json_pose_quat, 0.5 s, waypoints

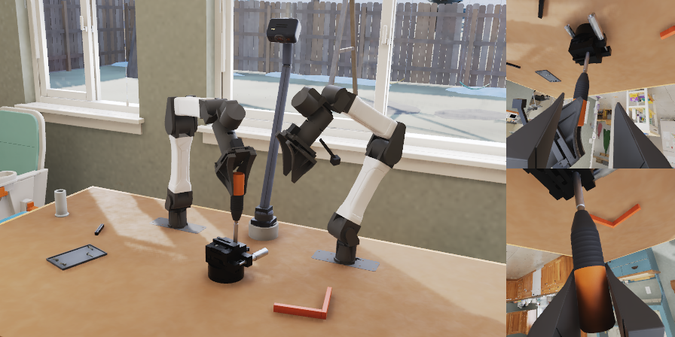R 296 47 252, 42 57 -71, -82 57 -2, 36. L 205 167 291, 43 -49 -76, 75 66 0, 64. Camera 1555 667 728, -87 -40 -28, -42 91 2
{"right": {"position": [0.296, 0.047, 0.252], "rotation": [0.342, -0.430, 0.819, 0.167], "gripper": 0.036}, "left": {"position": [0.205, 0.167, 0.291], "rotation": [0.316, 0.388, 0.853, -0.146], "gripper": 0.064}}

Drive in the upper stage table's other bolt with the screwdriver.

{"right": {"position": [0.298, 0.043, 0.250], "rotation": [0.345, -0.425, 0.817, 0.180], "gripper": 0.026}, "left": {"rotation": [0.316, 0.387, 0.854, -0.146]}}
